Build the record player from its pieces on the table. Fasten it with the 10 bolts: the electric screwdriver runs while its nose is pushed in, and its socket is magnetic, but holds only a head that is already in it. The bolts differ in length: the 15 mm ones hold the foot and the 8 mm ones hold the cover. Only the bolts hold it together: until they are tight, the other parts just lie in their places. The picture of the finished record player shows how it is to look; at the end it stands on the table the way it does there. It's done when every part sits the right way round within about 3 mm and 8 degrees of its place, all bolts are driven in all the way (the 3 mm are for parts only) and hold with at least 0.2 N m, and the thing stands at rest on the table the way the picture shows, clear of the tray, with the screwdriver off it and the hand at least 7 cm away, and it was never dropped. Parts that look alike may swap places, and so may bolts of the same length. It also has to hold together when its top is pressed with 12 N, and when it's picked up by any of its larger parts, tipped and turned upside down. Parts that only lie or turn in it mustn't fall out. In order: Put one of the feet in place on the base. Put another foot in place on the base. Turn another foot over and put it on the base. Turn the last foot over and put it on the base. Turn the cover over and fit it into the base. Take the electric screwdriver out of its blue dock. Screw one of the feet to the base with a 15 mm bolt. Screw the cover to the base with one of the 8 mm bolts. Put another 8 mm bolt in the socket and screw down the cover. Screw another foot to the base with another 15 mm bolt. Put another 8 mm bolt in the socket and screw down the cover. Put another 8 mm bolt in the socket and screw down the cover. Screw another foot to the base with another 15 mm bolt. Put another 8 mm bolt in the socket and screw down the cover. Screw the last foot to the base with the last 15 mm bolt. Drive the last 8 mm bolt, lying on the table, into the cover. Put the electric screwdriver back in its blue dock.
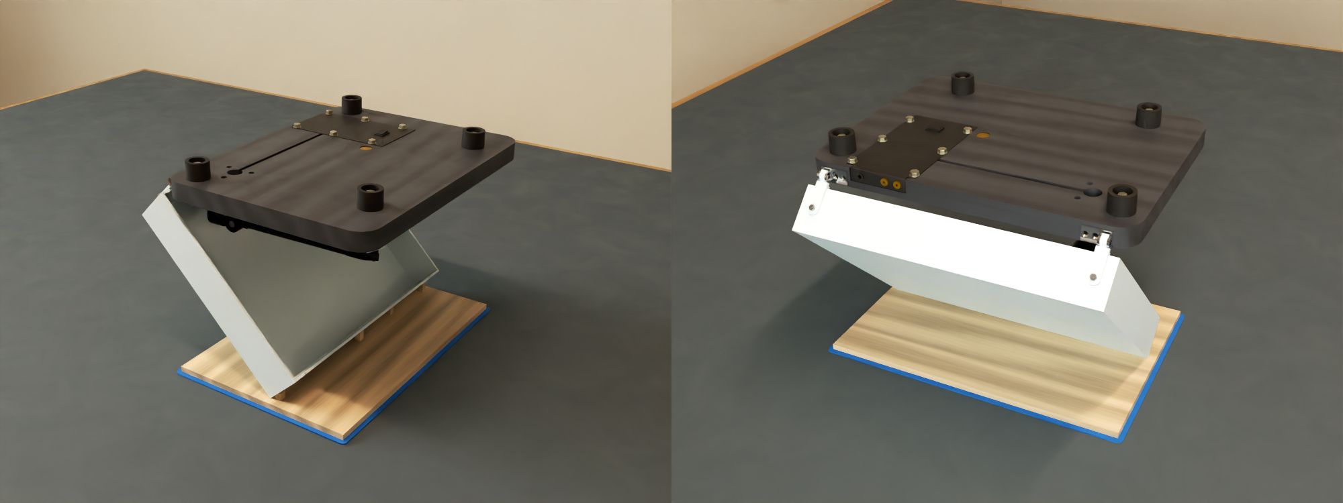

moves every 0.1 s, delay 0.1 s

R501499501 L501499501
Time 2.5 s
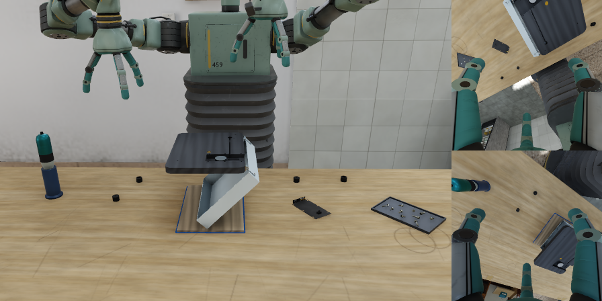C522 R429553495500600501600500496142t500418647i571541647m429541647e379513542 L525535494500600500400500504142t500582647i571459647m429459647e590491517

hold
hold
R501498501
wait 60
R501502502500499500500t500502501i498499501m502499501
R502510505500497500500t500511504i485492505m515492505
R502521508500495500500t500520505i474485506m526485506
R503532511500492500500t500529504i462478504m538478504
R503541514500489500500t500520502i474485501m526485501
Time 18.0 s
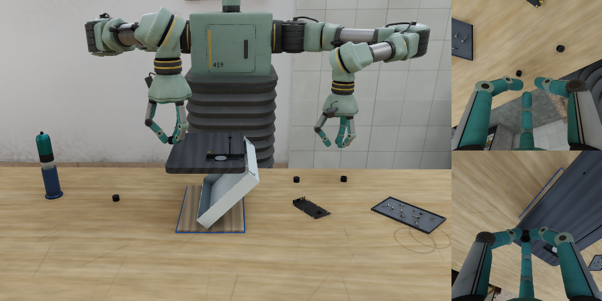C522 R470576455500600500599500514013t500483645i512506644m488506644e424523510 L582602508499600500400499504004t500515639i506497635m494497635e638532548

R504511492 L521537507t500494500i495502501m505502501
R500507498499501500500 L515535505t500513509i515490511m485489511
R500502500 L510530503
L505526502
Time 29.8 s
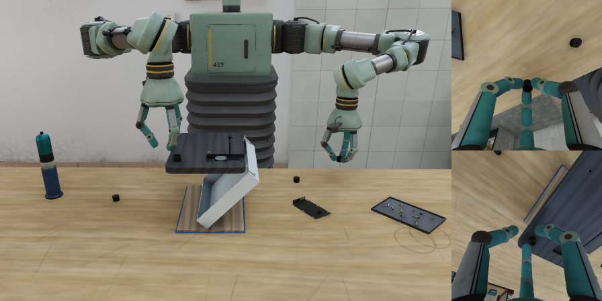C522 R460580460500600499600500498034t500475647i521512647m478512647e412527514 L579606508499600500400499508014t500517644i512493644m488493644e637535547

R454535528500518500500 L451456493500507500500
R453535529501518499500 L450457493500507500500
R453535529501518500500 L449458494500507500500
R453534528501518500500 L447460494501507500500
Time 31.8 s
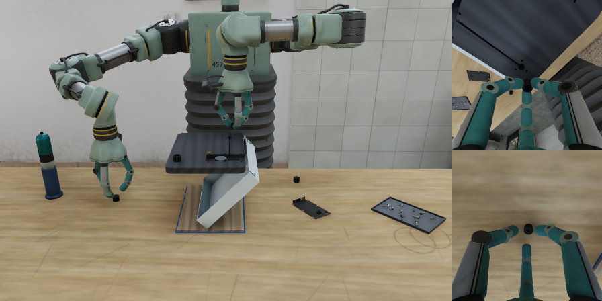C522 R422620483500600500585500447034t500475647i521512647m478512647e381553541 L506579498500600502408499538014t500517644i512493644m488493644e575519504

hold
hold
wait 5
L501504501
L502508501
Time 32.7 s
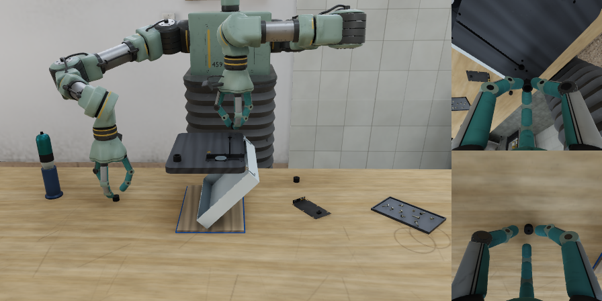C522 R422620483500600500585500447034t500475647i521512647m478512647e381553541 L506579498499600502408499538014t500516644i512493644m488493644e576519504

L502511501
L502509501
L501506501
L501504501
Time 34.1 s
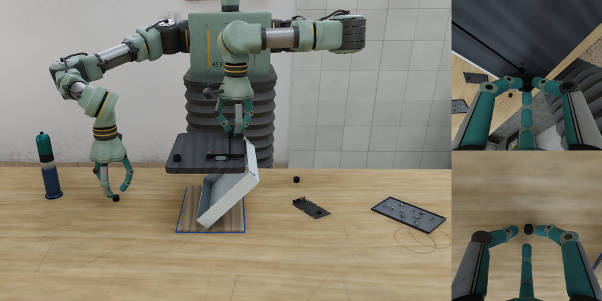C522 R422620483500600500585500447034t500475647i521512647m478512647e381553541 L506583497499600502408499538018t500519644i514492644m487492644e576521503

hold
Lt500503501i504498501m495497501
L501498502t500503501i505497502m495497502
Lt500503501i505497502m495497502
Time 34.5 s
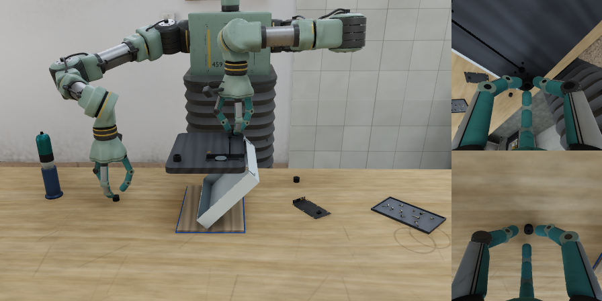C522 R422620483500600500585500447034t500475647i521512647m478512647e381553541 L506583497499600502408498538024t500521645i517491644m483491644e576521503

Lt500503501i504498502m496498502
Lt500502501
hold
Li501499500
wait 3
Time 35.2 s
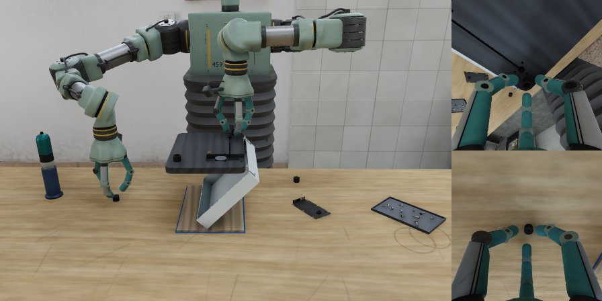C522 R422620483500600500585500447034t500475647i521512647m478512647e381553541 L506582498499600502408499538034t500525646i522487646m479488647e576521503

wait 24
R502502501 L501494501
R503507501 L501488501
R503510502 L501479501
R502510502500501500500 L501474501
R502509501 L501474501
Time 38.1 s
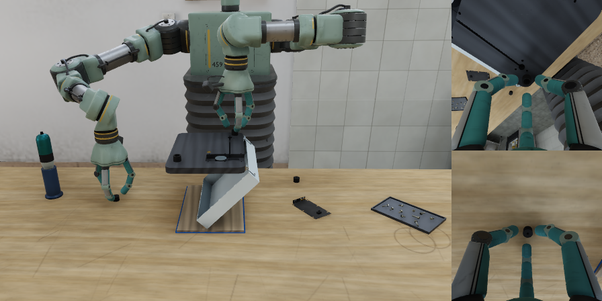C522 R422624483500600500584500446034t500475647i521512647m478512647e382554541 L506576498499600502408499538034t500525646i522487646m479488647e576517504

R501509501t500502500i498499500m502499500 L501477501
R501507501i497498499m504498499 L501485501
R501503501t500506498i492496497m508495497 L501491501
Rt500509497i488493495m512493495
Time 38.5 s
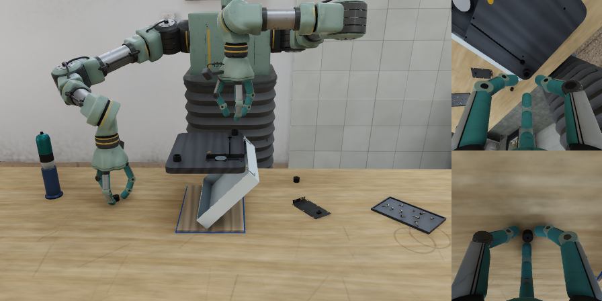C522 R422626483500600500584500446024t500479646i517510645m483510645e382556541 L506571498499600502408499538034t500525646i522487646m479488647e576513505

Rt500511496i487493494m514492494
hold
Rt500507497i492496496
Rm508496496
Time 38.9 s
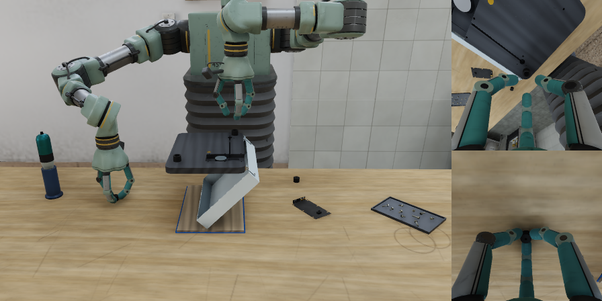C522 R422626483500600500584500446014t500484644i512507643m488507644e382556541 L506571498499600502408499538034t500525646i522487646m479488647e576513505

Rt500506498
hold
R501498501m508495496
R501497501
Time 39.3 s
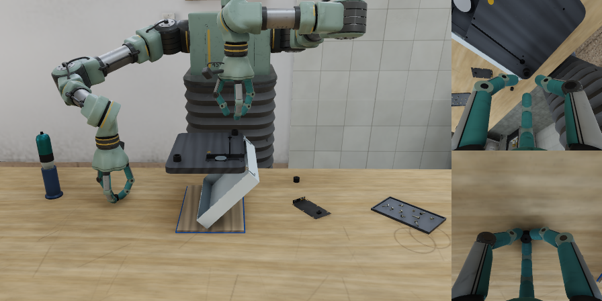C522 R422626483500600500584500446014t500484645i512507643m488507644e382556541 L506571498499600502408499538034t500525646i522487646m479488647e576513505

R501496501
R501491501
R501485501
R501481501t500506497i492496497
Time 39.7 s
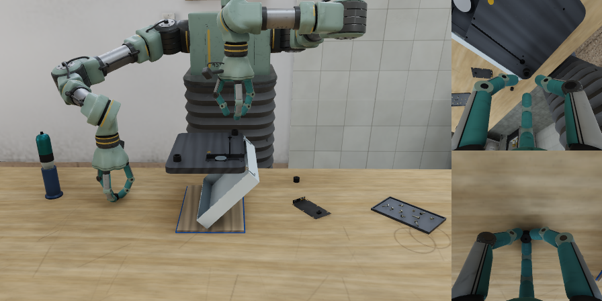C522 R422624483500600500584500446014t500484645i512507643m488507644e382555541 L506571498499600502408499538034t500525646i522487646m479488647e576513505

R501480501
R501485501
hold
hold
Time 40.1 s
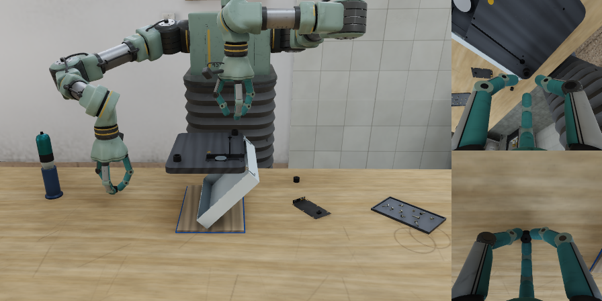C522 R422619483500600500584500446014t500484645i512507644m488507644e381552540 L506571498499600502408499538034t500525646i522487646m479488647e576513505

hold
Ri492495496
hold
hold
Rm508496496
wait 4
Ri492496495
hold
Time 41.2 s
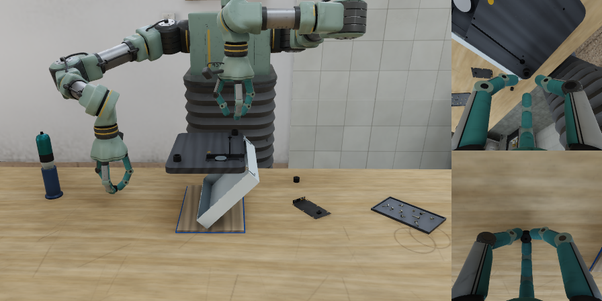C522 R422619483500600500584500446014t500484645i512507644m488507644e381552540 L506571498499600502408499538034t500525646i522487646m479488647e576513505

hold
Ri492496496
hold
hold
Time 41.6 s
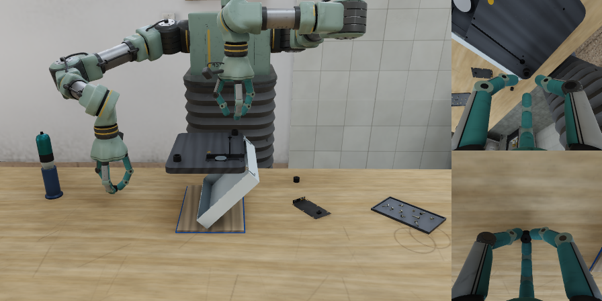C522 R422619483500600500584500446014t500484645i512507644m488507644e381552540 L506571498499600502408499538034t500525646i522487646m479488647e576513505

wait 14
R502496501 L502499501500500501500
R504488502 L505498502503497505500
R507478502500500499500 L508496502505495510500
R512469504500500493500 L511495503507493514500
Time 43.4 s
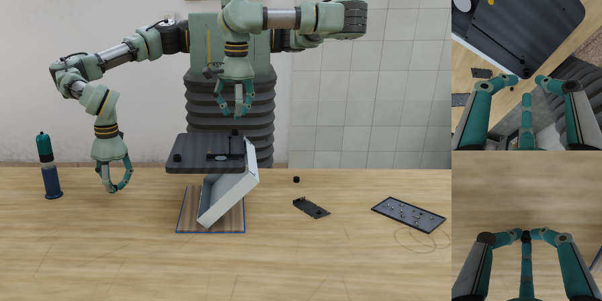C522 R423618483500600500584500446014t500484645i512507644m488507644e381551540 L506571498496600504407495537034t500525646i522487646m479488647e579515505

R518464506499500487500 L512494503508492516500
R523461509499500481500 L512495504509492517500
R527459510499500478500 L511495504509492517500
R529458510499500477500 L511495504509492517500e532532511
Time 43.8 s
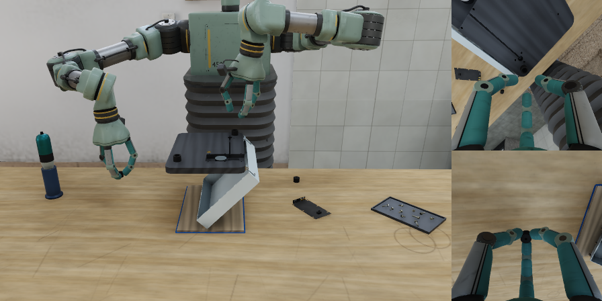C522 R429606485516599499583486446014t500484645i512507644m488507644e378549543 L509569499477597512407475527034t500525646i522487646m479488647e592524508

R531457510499499477500 L511495503508492516500
R532457510499500477500 L511495503508492516500
R533458511499500476500 L511495503508492516500
R533459511499500476500 L510496504509492517500
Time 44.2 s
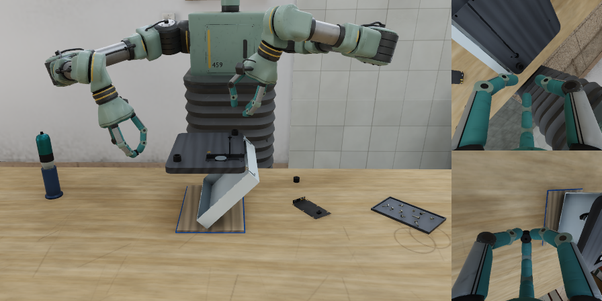C522 R441591488542591498576464446014t500484645i512507644m488507644e376550547 L512568500458589518412455515034t500525646i522487646m479488647e603534513

R532460511499500476500 L510496504509492517500
R533461511499500476500 L510496503509492517500
R534463511499500476500 L509496503508492517500
R536467511499499476500 L508496503508492517500
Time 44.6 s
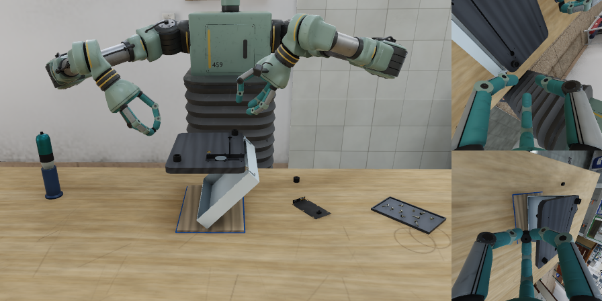C522 R453577491566575497563443447014t500484645i512507644m488507644e375554549 L515566500439576522422437501034t500525646i522487646m479488647e612543519

R538470511499499476500 L507497504509492517500
R540474512499500476500 L507497504509492516500
R542478513499500476500 L507497504509492516500i499501500m501500500
R543482513499500476500 L506497503508492516500m500499500
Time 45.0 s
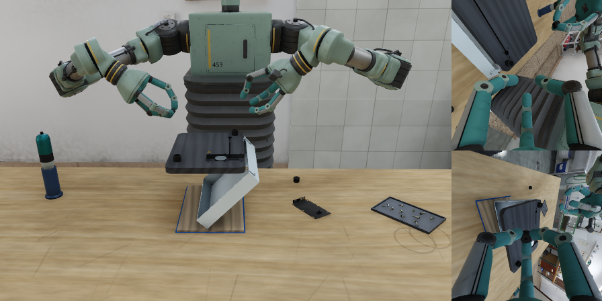C522 R466567495584554497545427448014t500484645i512507644m488507644e378562550 L517565501423560522437424487034t500525646i522487646m479488647e618552527

R545486513499500476500 L505497503508492517500
R547490514499500476500 L504498503508492517500
R548493514499500477500 L503498504509492517500
R549496514499500477500 L503498504509492517500
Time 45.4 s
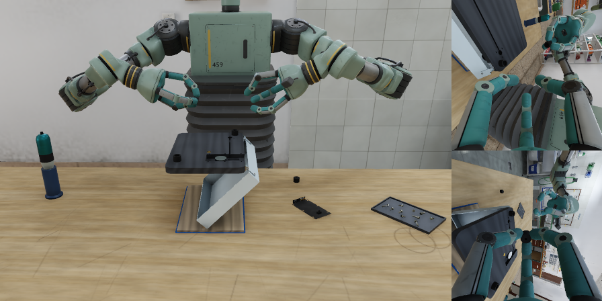C522 R482562499596529496523417448014t500484645i512507644m488507644e385576550 L518564502411542519455415473033t500525646i521488646m479487647e623561535

R547498514499500478500 L502497504509492517500
R540500512499500482500 L499497505508492517500i501499500
R529500510499501487500 L496496505508492516500
R516500506499501493500 L490496506508493516500
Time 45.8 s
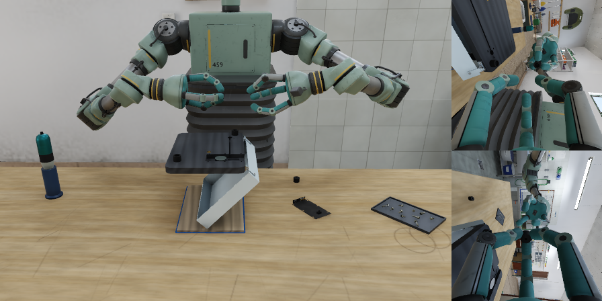C522 R499561504600503496501414449014t500484645i512507644m488507644e396590552 L518562503403519512478411459034t500525646i521488646m479487647e624570543

L485495506508493515500
R501499501500500499500 L481497505507494513500
L481498504505495510500
L487499502503497506500
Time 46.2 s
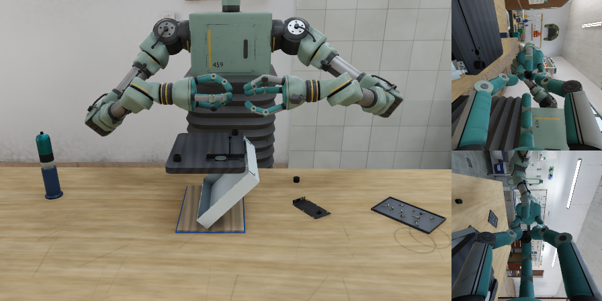C522 R501561504600500496498414450014t500484645i512507644m488507644e398591552 L514561504400504506494413452034t500525646i522487646m479487647e622578547

hold
hold
hold
Rm509497496
hold
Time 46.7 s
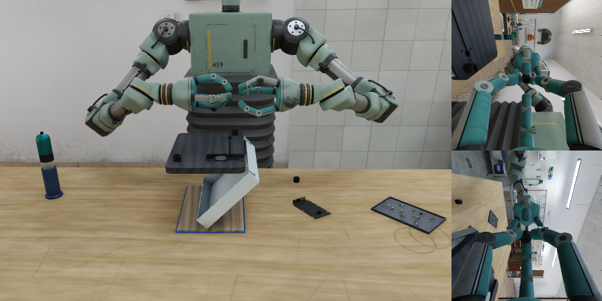C522 R501561504600500496498414449014t500484645i512507644m488507644e398591552 L511561504400500504498414450034t500525646i522487646m479487647e620580547

hold
Rm508496496 L496498501
Ri491495495 L491498502
L487498502
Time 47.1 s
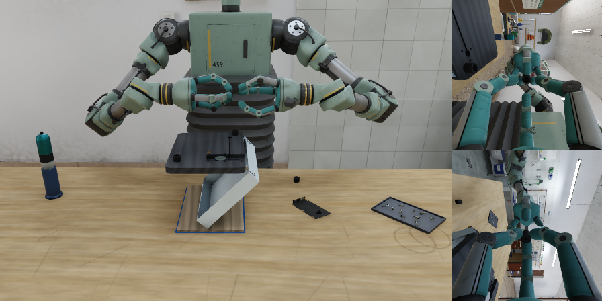C522 R501561504600500496498414449014t500484645i512507644m488508644e398591552 L511561504400500504498414450034t500525646i522487646m479487647e620580546

L487498502
L488498501
L489498502
L491499502i499501500m501501500
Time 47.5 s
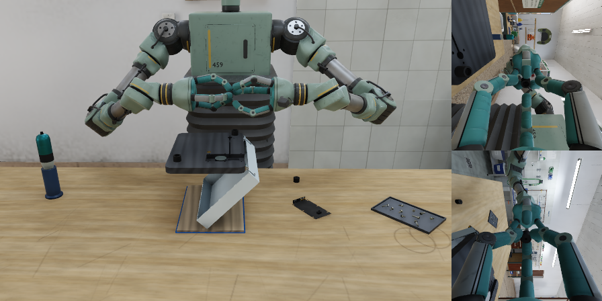C522 R501561504600500496498414449014t500484645i512507644m488507644e398591552 L507560504400500505498414450034t500525646i522487646m479487647e617581544

Rm508495496 Lt500496499i495503498m505504498
L498499501t500493497i491505496m510506496
Lt500490496i487507494m513508494
Lt500494498i492504497m508505497
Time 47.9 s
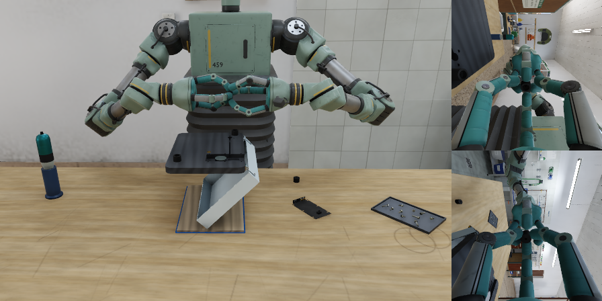C522 R501561504600500496498414449014t500484645i512507644m488507644e398591552 L505561504400500505498414450021t500520645i516491644m485491644e617581543

Lt500495499i493504498m507504497
Lt500499500i496502499m504502498
Lt500497499i494503497m507503496
Li493503497
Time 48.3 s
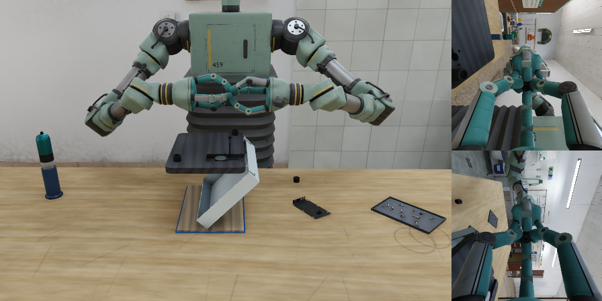C522 R501561504600500496498414449014t500484645i512507644m488507644e398591552 L505561504400500505498414450015t500515643i514493644m487493644e617581543

Lt500495499i492504496m509504496
Lt500496499
Li492504496
Lm509505496
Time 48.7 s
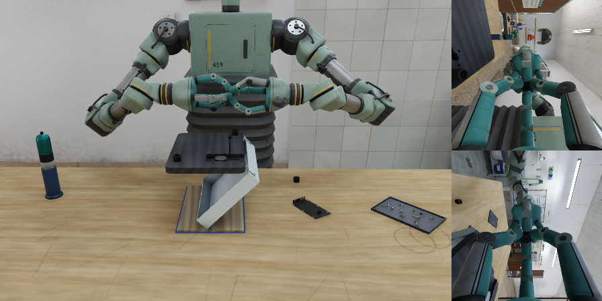C522 R501561504600500496498414449014t500484645i512507644m488507644e398591552 L505561504400500505498414450014t500514644i513493643m487493644e617581543

L499499501
Li491504496
hold
hold
Rt500505498i492495496
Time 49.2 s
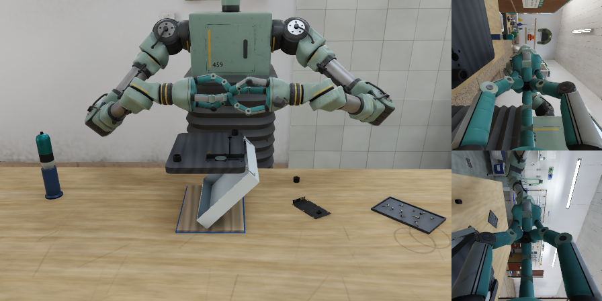C522 R501561504600500496498414449014t500484645i512507644m487507644e398591552 L505561504400500504498414450014t500514644i513493644m487493644e617581543

Li492504496m510504495
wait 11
Li491503496
hold
R500499502t500503499i496498498m505498498
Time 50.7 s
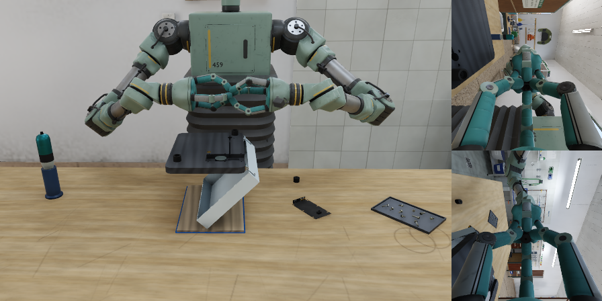C522 R501561504600500496498414449014t500484645i512507644m487507644e398591552 L505561504400500505498414450014t500514644i513492644m487493644e617581543

Rt500501500i499500500m501500500
Rt500498500i501501500m499501500 Lm510504495
Rt500497500i503501500m498501500
R499499501t500496500i504501500m497502500 Lt500496498
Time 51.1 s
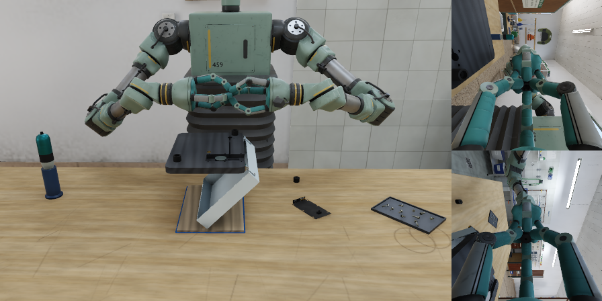C522 R501561504600500496498414449017t500482645i513508644m486508645e397591553 L505561504400500505498414450014t500514644i513492644m487493644e617581543

R497499501i503501500
R494499501m498501500 L503499500i492504496
R491499502t500498500i503502501m497502500 L510500499500501499500
R486499502t500497501i504502502m496502501 L511501497498502495500
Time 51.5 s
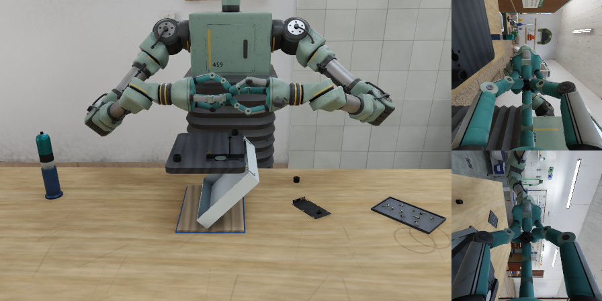C522 R499561504600500496498414449023t500479645i516509644m483509645e396591553 L505561504400500505498414450013t500514644i513492644m487493644e617581543

R480499502t500497501i504503502 L506501497495504489500
R473499502i504502501m497502501 L496501496492506483500i491503496
R467500501i503501501m498501501 L488502495492507480500
R466500501498498504500t500499501i502501501 L484503494491508479500
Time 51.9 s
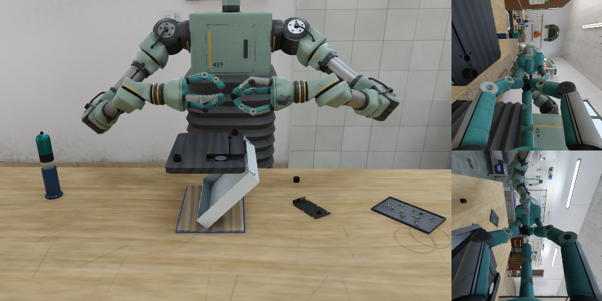C522 R492561505600500495498414449031t500476646i520512646m480512646e391590558 L507562503401513509484412455013t500514644i513493644m487493644e618572537

R468499500497496511500m499501501 L481503495491508479500m509503496
R472497500496495518500t500499500 L481502495491508479500
R474497499495495521500 L481503495491507479500
R475498499495494522500 L481503495491507479500
